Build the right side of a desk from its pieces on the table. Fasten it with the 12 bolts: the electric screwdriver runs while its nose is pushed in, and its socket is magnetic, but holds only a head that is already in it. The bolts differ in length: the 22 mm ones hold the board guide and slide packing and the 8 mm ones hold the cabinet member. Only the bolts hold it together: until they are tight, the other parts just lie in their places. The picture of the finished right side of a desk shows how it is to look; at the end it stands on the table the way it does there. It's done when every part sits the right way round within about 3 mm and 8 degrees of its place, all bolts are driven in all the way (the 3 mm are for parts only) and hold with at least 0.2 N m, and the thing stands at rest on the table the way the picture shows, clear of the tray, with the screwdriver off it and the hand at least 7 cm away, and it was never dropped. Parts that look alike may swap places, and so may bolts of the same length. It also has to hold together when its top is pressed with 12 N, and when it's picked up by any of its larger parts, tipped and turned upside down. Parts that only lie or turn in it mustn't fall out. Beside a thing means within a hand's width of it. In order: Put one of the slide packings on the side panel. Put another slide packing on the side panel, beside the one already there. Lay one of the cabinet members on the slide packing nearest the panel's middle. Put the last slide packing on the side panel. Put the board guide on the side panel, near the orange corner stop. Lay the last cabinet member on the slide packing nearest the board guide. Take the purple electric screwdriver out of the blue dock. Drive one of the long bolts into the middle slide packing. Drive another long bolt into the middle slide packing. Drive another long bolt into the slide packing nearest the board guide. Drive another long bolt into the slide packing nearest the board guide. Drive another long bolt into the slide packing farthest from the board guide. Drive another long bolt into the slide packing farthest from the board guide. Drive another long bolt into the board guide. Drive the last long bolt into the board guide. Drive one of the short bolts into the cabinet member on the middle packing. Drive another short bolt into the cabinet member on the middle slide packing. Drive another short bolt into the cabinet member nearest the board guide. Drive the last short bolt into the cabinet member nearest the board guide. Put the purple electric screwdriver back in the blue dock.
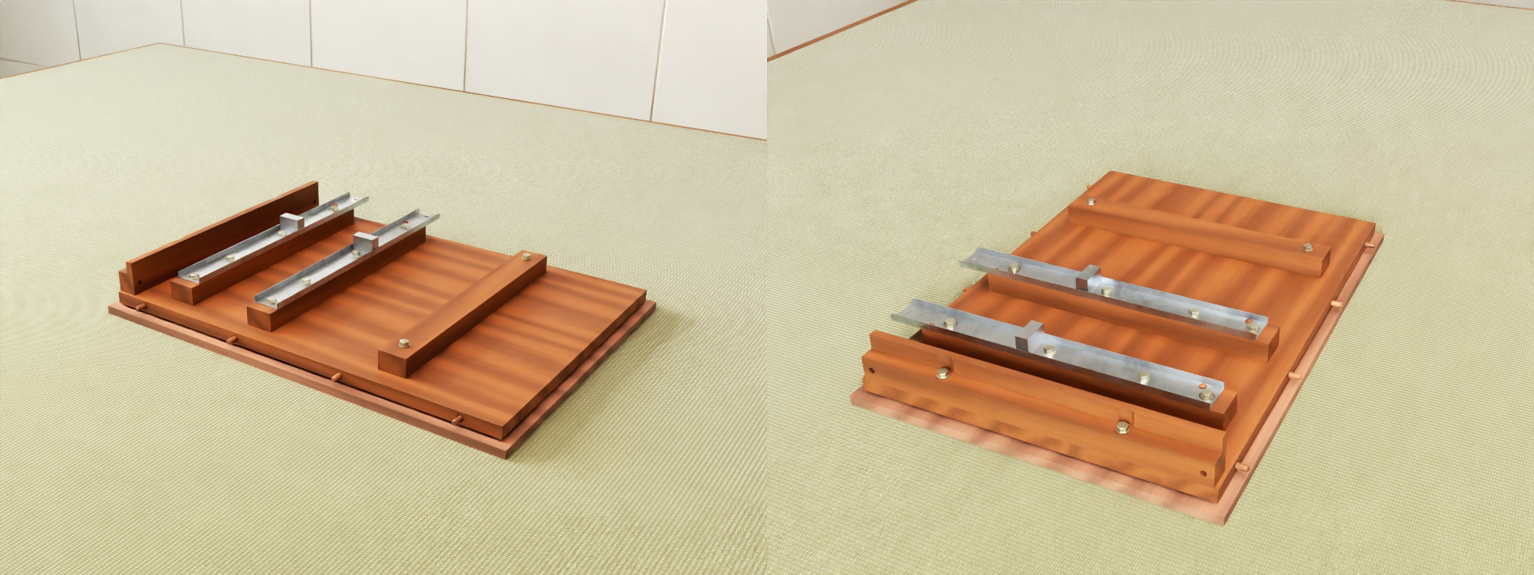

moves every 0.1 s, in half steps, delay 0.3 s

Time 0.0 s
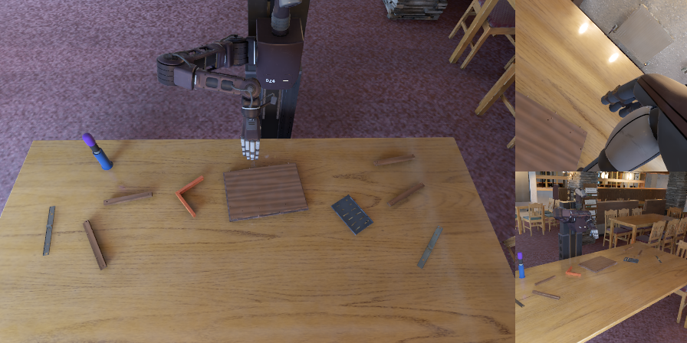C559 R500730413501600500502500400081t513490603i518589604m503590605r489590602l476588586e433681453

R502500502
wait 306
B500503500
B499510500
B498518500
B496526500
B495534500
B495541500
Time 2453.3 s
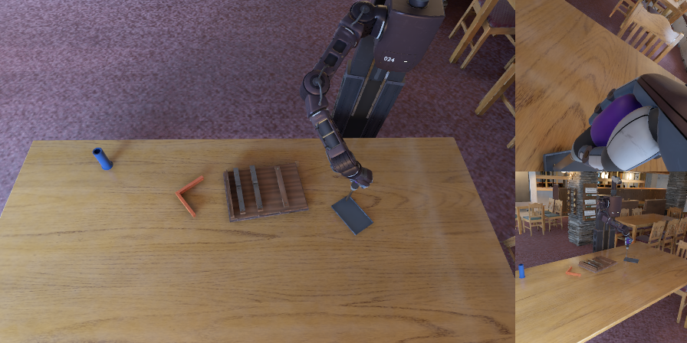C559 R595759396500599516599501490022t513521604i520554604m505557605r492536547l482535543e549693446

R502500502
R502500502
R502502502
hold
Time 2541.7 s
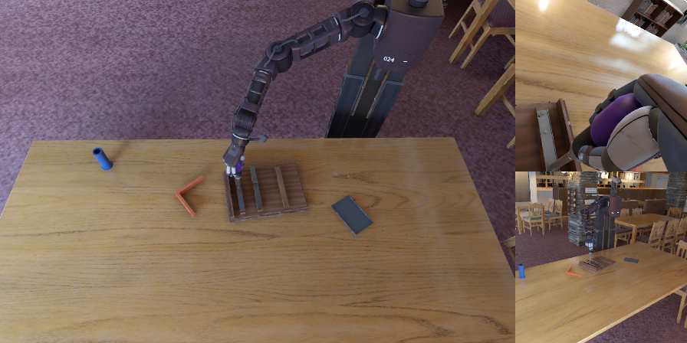C559 R484754403510599495443502418022t513521604i519555605m505557604r492536547l482535543e521691483

hold
hold
hold
hold
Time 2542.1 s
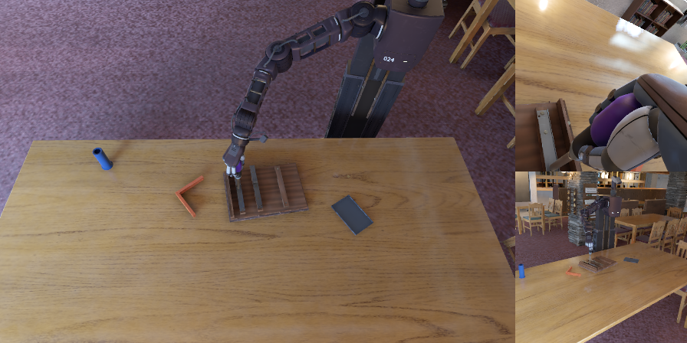C559 R484754403510599495443502418022t513521604i519555605m505557604r492536547l482535543e521691483

hold
hold
hold
hold
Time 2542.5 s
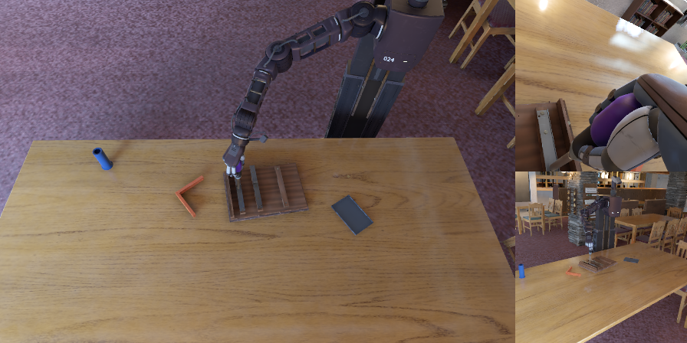C559 R484754403510599495443502418022t513521604i519555605m505557604r492536547l482535543e521691483

hold
hold
hold
hold
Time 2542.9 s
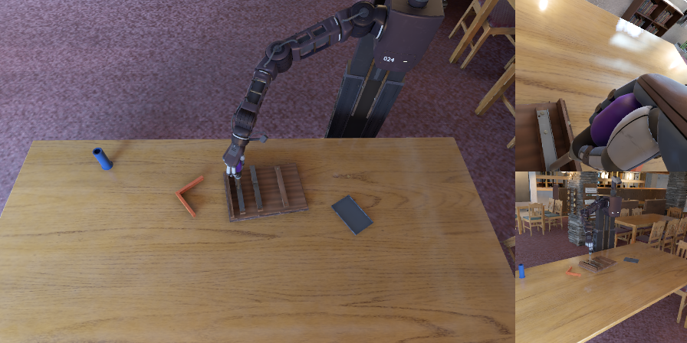C559 R484754403510599495443502418022t513521604i519555605m505557604r492536547l482535543e521691483

hold
hold
hold
hold
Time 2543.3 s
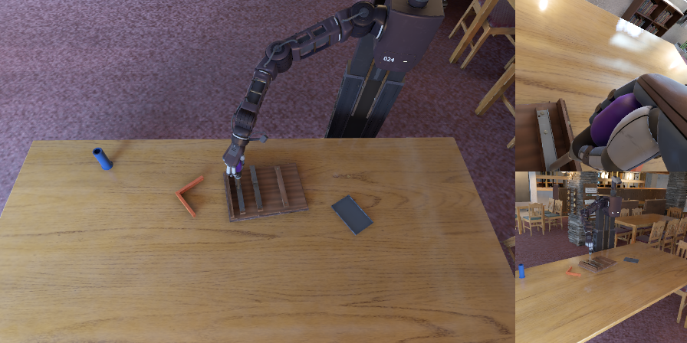C559 R484754403510599495443502418022t513521604i519555605m505557604r492536547l482535543e521691483

hold
hold
hold
hold
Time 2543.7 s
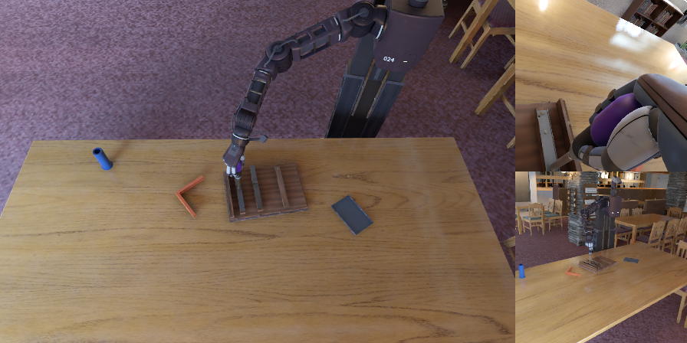C559 R484754403510599495443502418022t513521604i519555605m505557604r492536547l482535543e521691483

hold
R502500502t500525491i499491497m500489495
R502504502t501527490i499489497m500487495
R504510502500502502500t501529489i499488497m499486495
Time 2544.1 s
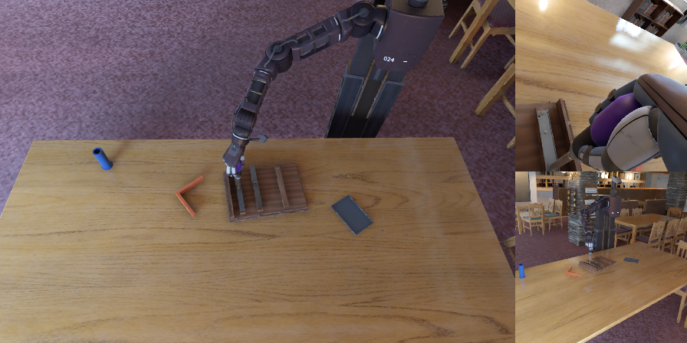C559 R484754403510599495443502418022t513521604i519555605m505557604r492536547l482535543e521691483

R504514502
R502516500i498489496
R500518500i498489496m500486494r499501500
R500520500t501529488
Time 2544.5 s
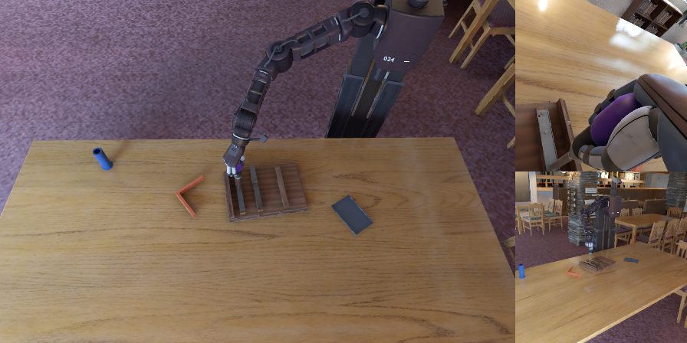C559 R484755403510599495442501419021t513522604i520554605m505557604r492536547l482535543e522692483

R502524502
R502526502
R500526502502502500500t503529488i498489496m499487495
hold
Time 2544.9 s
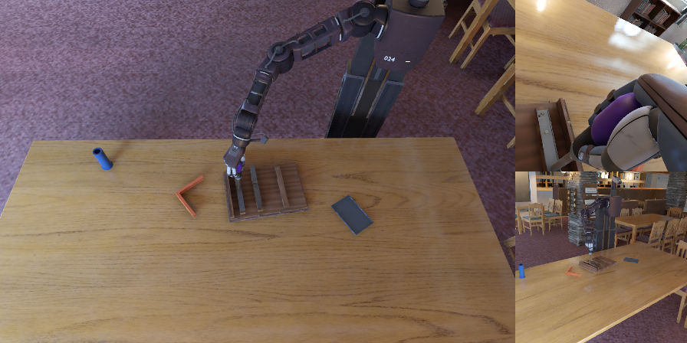C559 R484756403510599494442501419021t513521604i520553605m506556604r491536547l482535543e522692482

hold
hold
hold
hold
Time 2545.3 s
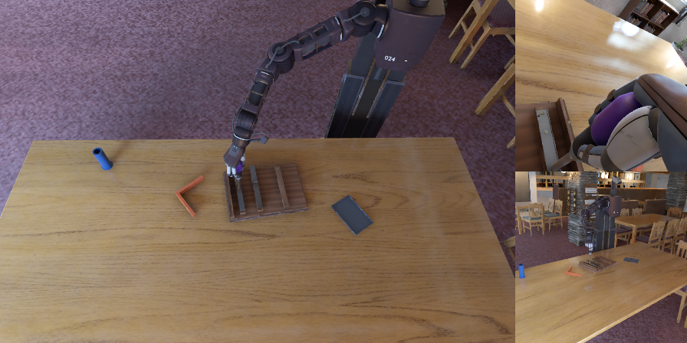C559 R484756403510599493441500419021t515522604i519554605m505556604r491536547l482535543e522693482

R502526500
hold
R502526500504502500500
hold
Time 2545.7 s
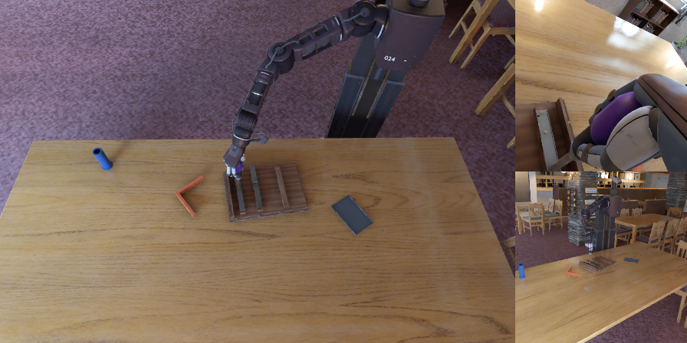C559 R484756403510599493441500419021t515522604i519554604m505556604r491536547l482535543e522693482

hold
R502526500
hold
hold
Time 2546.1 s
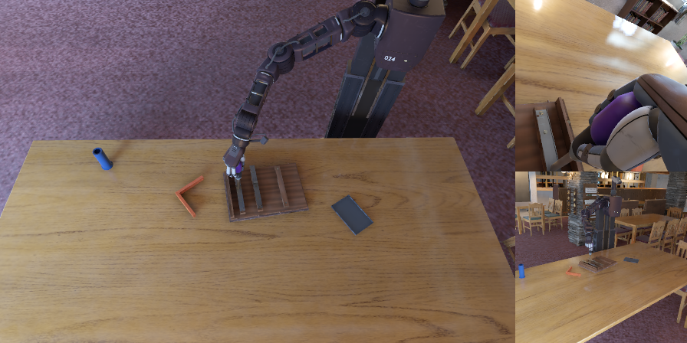C559 R484756403510599494440501420021t515522604i519553604m505556604r491536547l482535543e522693481

hold
hold
R502526500
R502526502502502500500
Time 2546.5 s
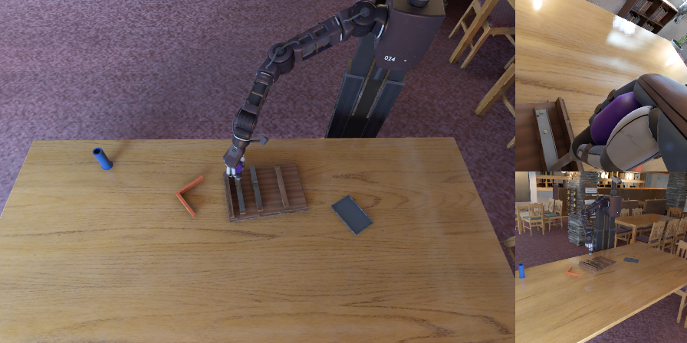C559 R484756403510599494440501420021t515522604i519553604m505556604r491536547l482535543e522693481

hold
R502526502
hold
hold
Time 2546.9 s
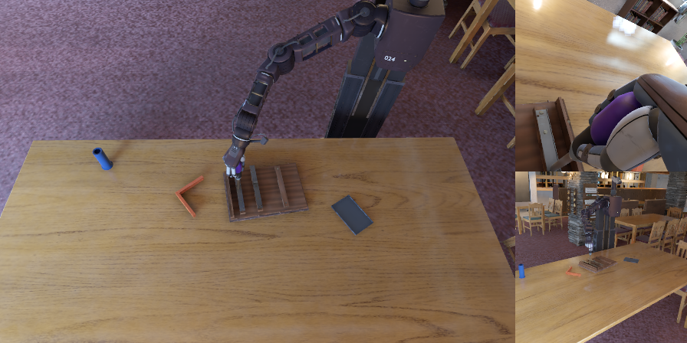C559 R484756403510599493439501421021t515522604i519553604m505556604r491536547l482535543e522693481

hold
hold
hold
R504524500504502502500
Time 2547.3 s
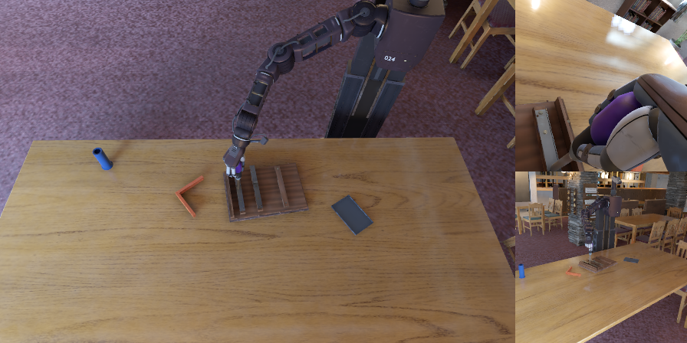C559 R484757403510599493439500421021t515522604i519553604m505556604r491536547l482535543e522693481

hold
R498504496500500500500
hold
R498504496
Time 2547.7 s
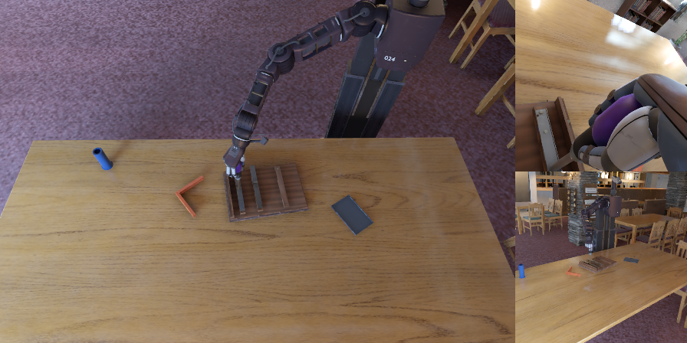C559 R484757403509599494439501421021t510520604i519551604m506556604r491537547l482535543e522693481

Rt502530489
hold
hold
hold
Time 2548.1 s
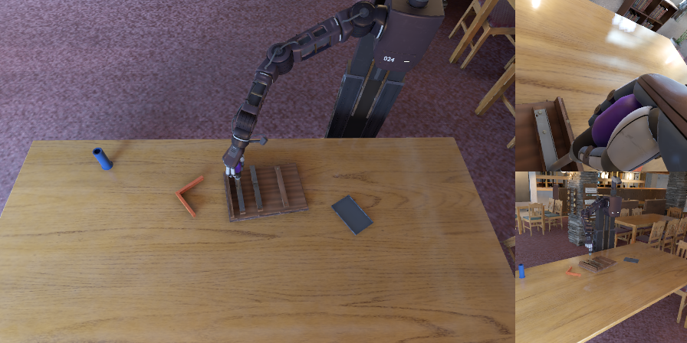C559 R484756402510599494439501421021t513520604i519552604m505555604r491536547l482535543e522693482

hold
hold
hold
hold
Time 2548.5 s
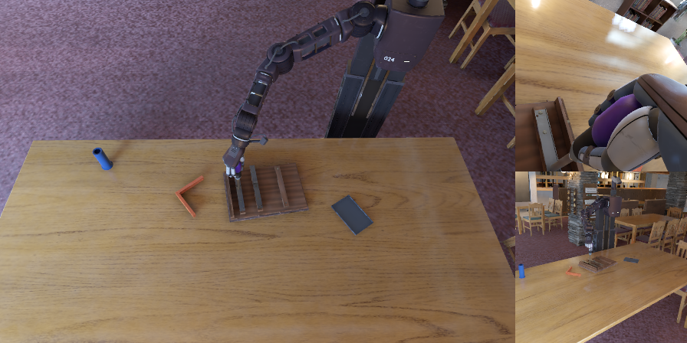C559 R484756402510599494439501421021t513520604i519552604m505556604r491536547l482535543e522693482

hold
hold
hold
hold
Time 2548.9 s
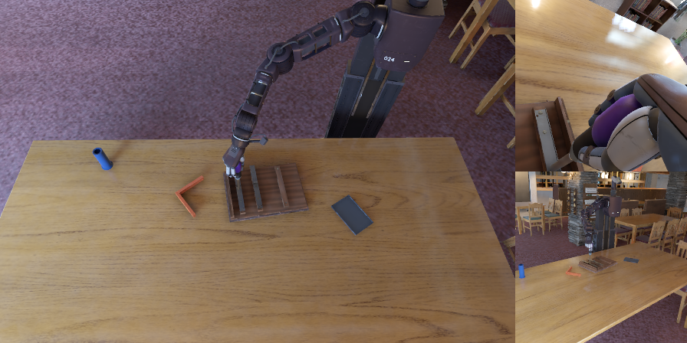C559 R484756402510599494439501421021t513520604i519552604m505556604r491536547l482535543e522693482

Rt501530489m500489496
R502504498t501527491i499492498m500490497
R502500498t500523493i499493498m500492497
Rt500511498i500497499m500496499
